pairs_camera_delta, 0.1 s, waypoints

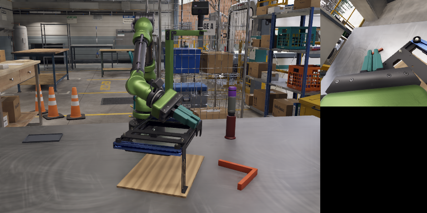R 99 45 899, 81 51 -31, -58 57 -58, 6. Camera 431, 0 -97 -22

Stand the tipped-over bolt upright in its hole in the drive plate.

position x=-8 y=-2 z=+0 rotation rx=-11.5 ry=+5.0 rz=+2.6 grip=-6
